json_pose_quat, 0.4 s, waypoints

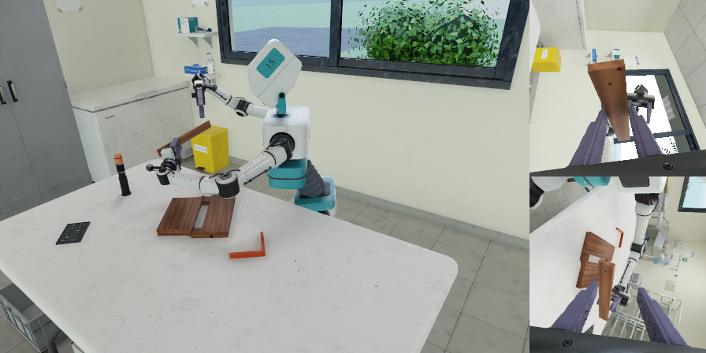R 482 -57 353, -27 87 -41, -14 39 91, 66. L 551 154 249, 11 -98 19, 11 20 97, 35. Base. Camera -118 1760 875, 14 -89 -44, -99 -14 -4
{"right": {"position": [0.482, -0.057, 0.353], "rotation": [0.077, 0.132, -0.830, -0.536], "gripper": 0.066}, "left": {"position": [0.551, 0.154, 0.249], "rotation": [0.770, 0.633, 0.078, -0.005], "gripper": 0.035}, "base": [0.000, 0.000, 0.000]}

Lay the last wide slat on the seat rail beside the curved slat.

{"right": {"position": [0.483, -0.057, 0.353]}, "left": {"position": [0.525, 0.127, 0.283], "rotation": [0.829, 0.556, -0.025, 0.053], "gripper": 0.020}}
